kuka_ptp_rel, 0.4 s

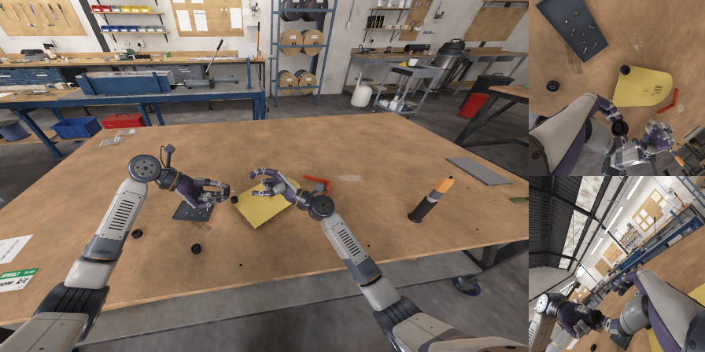R joints 16 21 -17 102 102 -33 10, 561 -43 198, 0 100 0, 96 0 26, 51, tips 15 13 125, 24 80 125, 6 80 126, -10 40 66, -21 39 59. L joints 41 25 -23 98 80 -93 124, 549 56 191, -8 -99 -11, -16 -10 98, 25, tips 15 -26 124, 24 -66 125, 6 -66 125, -10 -43 56, -22 -42 51. Torso joints 627. Base. Head -8 40. Camera 135 -12 588, 76 -11 -64, -14 -99 0

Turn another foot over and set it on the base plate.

R: GRIP(51.8)
L: PTP_REL {A1 -0.07, A2 -5.07, A3 -1.04, A4 -1.21, A5 -1.62, A6 3.90, A7 5.89}
L: GRIP(10.2)
